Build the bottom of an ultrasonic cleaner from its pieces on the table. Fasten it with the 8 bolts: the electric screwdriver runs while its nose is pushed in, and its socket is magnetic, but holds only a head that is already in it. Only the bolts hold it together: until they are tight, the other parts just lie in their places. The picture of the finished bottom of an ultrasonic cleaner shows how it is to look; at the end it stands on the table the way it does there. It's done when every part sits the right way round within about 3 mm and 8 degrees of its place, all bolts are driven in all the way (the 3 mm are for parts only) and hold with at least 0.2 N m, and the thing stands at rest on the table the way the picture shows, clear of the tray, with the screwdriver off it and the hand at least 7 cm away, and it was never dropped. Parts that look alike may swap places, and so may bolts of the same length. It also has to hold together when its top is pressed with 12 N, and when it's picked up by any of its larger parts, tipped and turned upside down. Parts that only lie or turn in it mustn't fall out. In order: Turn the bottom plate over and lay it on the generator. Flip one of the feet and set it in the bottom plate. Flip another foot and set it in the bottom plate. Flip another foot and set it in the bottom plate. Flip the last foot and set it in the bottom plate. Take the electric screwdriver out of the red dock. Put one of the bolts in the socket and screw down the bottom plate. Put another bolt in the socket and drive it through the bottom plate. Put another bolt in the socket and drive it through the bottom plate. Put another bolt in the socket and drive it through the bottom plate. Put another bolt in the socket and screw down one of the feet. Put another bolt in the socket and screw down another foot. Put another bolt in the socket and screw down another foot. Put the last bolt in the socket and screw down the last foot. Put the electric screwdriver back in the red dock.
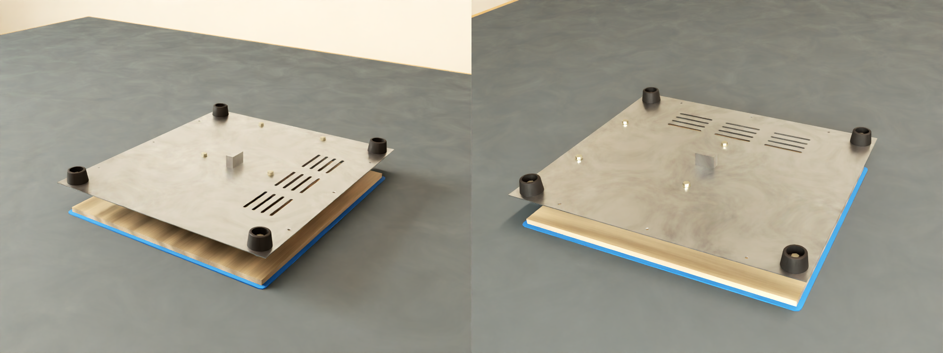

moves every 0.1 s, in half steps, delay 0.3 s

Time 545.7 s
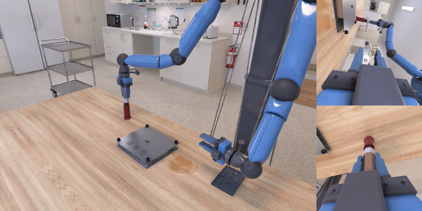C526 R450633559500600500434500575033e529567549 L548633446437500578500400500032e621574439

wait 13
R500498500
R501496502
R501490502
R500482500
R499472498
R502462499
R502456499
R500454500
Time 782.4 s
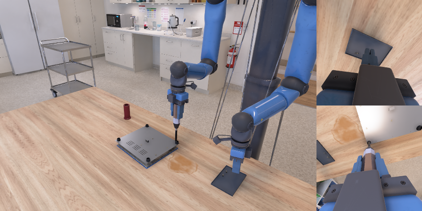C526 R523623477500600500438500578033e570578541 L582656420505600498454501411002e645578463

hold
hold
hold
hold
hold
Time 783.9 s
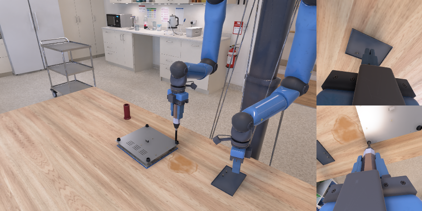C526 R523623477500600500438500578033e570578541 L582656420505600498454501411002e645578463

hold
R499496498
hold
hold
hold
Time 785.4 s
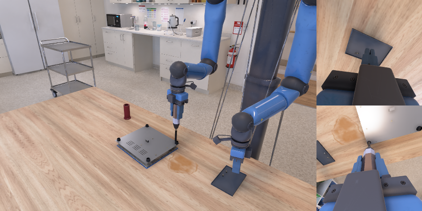C526 R523623477500600500438500578033e570578540 L582656420505600498454501411002e645578463

hold
R499502498
hold
R500502500
R501502502
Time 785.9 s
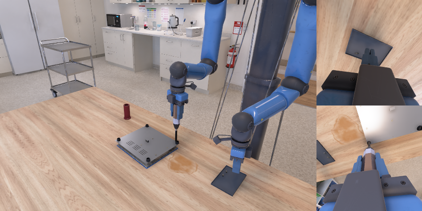C526 R523623477501600501438500578033e569578540 L582656420505600498454501411002e645578463

R500502503
hold
R494502505
R491502502
R493502498
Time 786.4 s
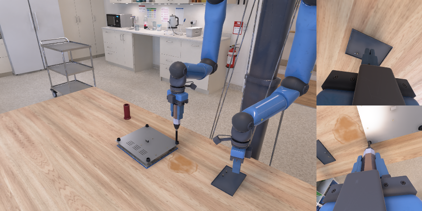C526 R523623477501600499438501578033e570578540 L582656420505600498454501411002e645578463

R496502495
R499502496
R502504496
R504502499
R504502502
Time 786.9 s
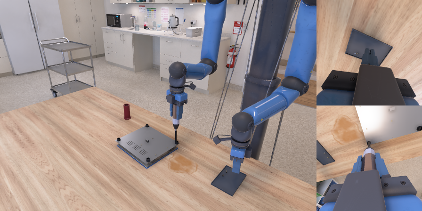C526 R523623477501600501438500578033e569578540 L582656420505600498454501411002e645578463

R500502503
R495504504
R493504504
hold
R496506501
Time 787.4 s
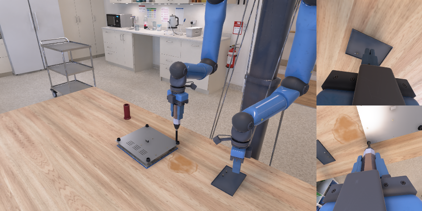C526 R523623477501600500438501578033e570578540 L582656420505600498454501411002e645578463

R497510500
R500512500
R501512502
hold
R501512504
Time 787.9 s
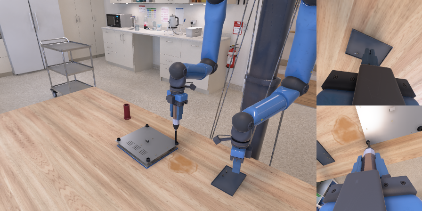C526 R523624476500600499437501578032e570578540 L582656420505600498454501411002e645578463

hold
R504510505
R502510506
hold
R502512509
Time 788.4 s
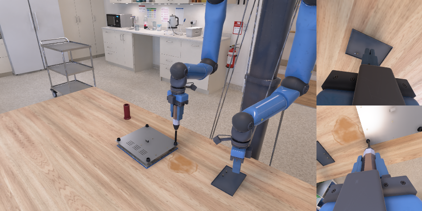C526 R523624476500600499437500578033e570578541 L582656420505600498454501411002e645578463

hold
R501512504
hold
R498510501
R501510502
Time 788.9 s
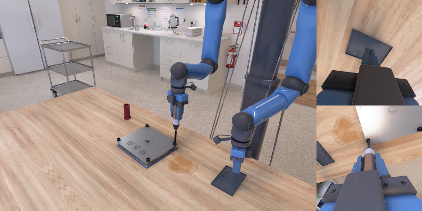C526 R523624477499600499437500578033e570578541 L582656420505600498454500411002e645578463

R503512500
R504510499
hold
hold
R504510505
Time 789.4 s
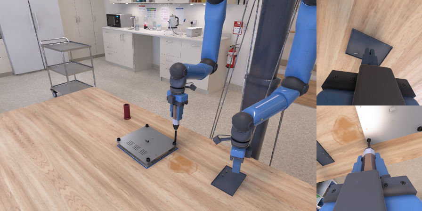C526 R523624476499600499437500578033e570578540 L582656420505600498454501411002e645578463

hold
hold
hold
hold
R503510503
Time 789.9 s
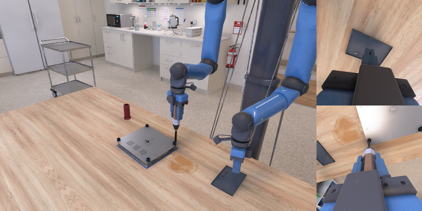C526 R523625477499600499437500578033e570578541 L582656420505600498454501411002e645578463

hold
hold
hold
R502510506
R503510503
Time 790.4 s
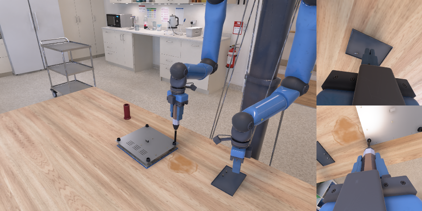C526 R523625476499600498437501578032e570578541 L582656420505600498454501411002e645578463

hold
hold
R503510503
hold
R501510502
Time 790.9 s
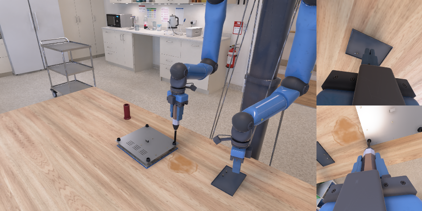C526 R523625477498600499438500578033e570578541 L582656420505600498454501411002e645578463

R500512503
hold
hold
hold
hold
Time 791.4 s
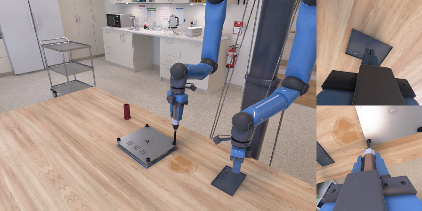C526 R523625477499600500437499578033e570578541 L582656420505600498454501411002e645578463

hold
hold
R504512502
hold
hold
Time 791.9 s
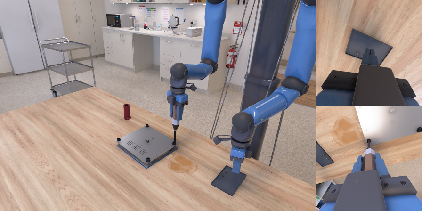C526 R523625477499600500437499578033e570578541 L582656420505600498454501411002e645578463

hold
R503514503
hold
hold
hold
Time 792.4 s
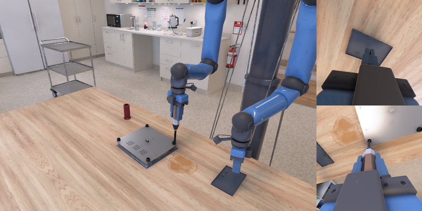C526 R523625477499600501437499578033e570578541 L582656420505600498454500411002e645578463

R503514503
hold
R503516500
hold
R503516503502500499490
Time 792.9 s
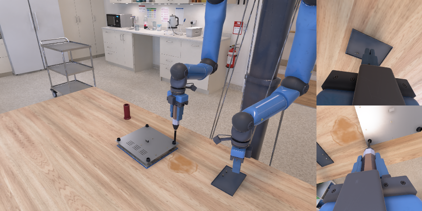C526 R523625477499600500437499578033e570578540 L582656420505600498454500411002e645578463

R504516502500500497490
R503516500499500496490
hold
hold
R499500498500500500500
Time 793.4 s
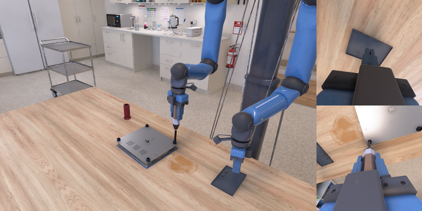C526 R523625477499600500437499578033e570578541 L582656420505600498454500411002e645578463

hold
hold
hold
hold
hold
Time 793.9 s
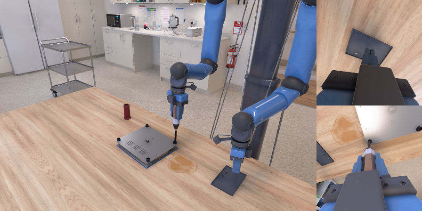C526 R523624477499600501437499578033e570578540 L582656420505600498454501411002e645578463

hold
hold
hold
hold
hold
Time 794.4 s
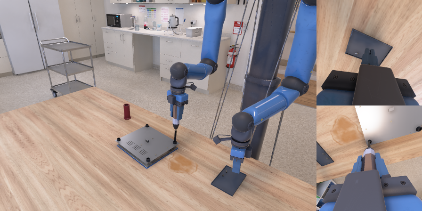C526 R523624477499600501437499578033e570578540 L582656420505600498454501411002e645578463

hold
hold
hold
hold
hold
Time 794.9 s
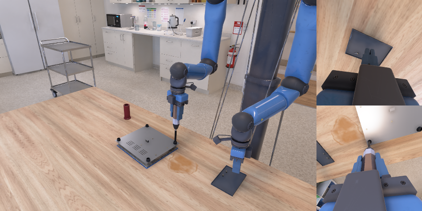C526 R523624477499600500437499578033e570578540 L582656420505600498454501411002e645578463

hold
hold
hold
hold
hold
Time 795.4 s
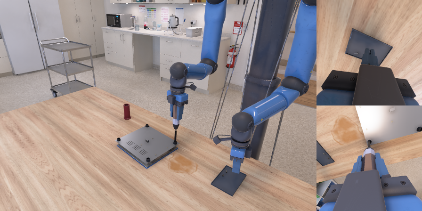C526 R523624477499600500437499578033e570578540 L582656420505600498454501411002e645578463

hold
hold
hold
hold
hold
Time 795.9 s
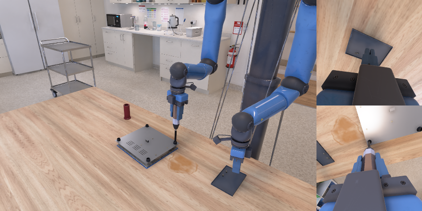C526 R523624477500600500437500578033e570578540 L582656420505600498454501411002e645578463

hold
hold
hold
hold
hold
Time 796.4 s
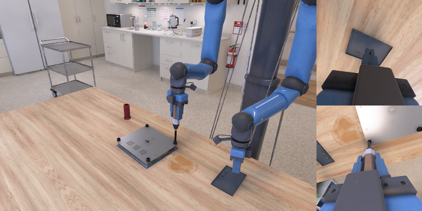C526 R523624477499600500437499578033e570578540 L582656420505600498454501411002e645578463

hold
hold
hold
hold
hold
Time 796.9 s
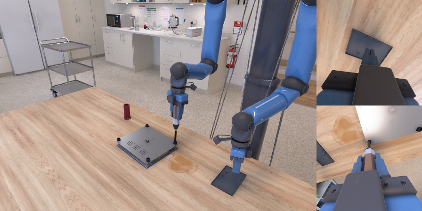C526 R523624477499600500437499578033e570578540 L582656420505600498454501411002e645578463

hold
hold
hold
hold
hold
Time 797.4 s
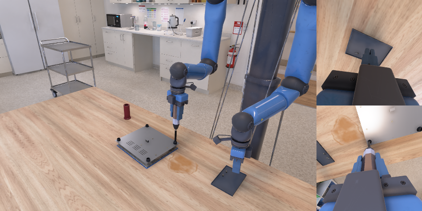C526 R523624477500600500437500578033e570578540 L582656420505600498454501411002e645578463

hold
hold
hold
hold
hold
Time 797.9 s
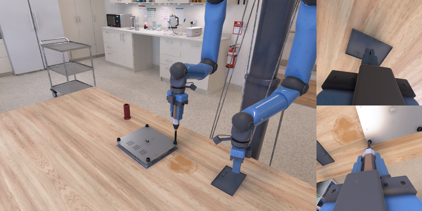C526 R523624477500600500437500578033e570578540 L582656420505600498454501411002e645578463

hold
hold
hold
hold
hold
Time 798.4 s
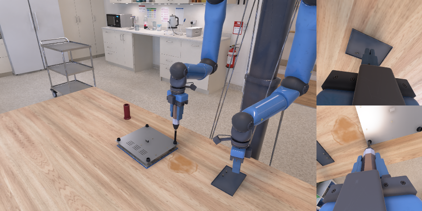C526 R523624477499600500437500578033e570578540 L582656420505600498454501411002e645578463

hold
R501504502
hold
hold
hold
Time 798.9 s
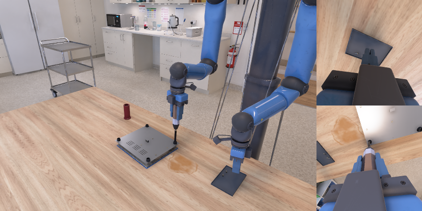C526 R523624477500600500437500578033e570578540 L582656420505600498454501411002e645578463

hold
hold
hold
hold
hold
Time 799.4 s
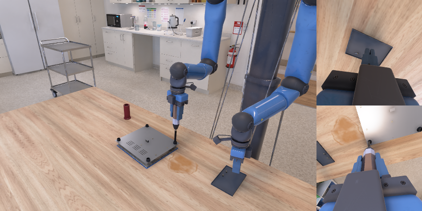C526 R523624477499600500437500578033e570578540 L582656420505600498454501411002e645578463

hold
hold
hold
hold
hold
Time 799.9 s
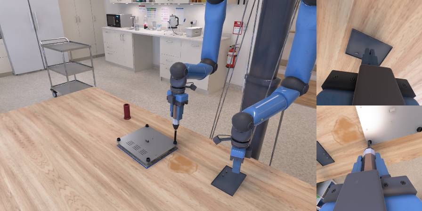C526 R523624477499600500437500578033e570578540 L582656420505600498454501411002e645578463

hold
hold
hold
hold
hold
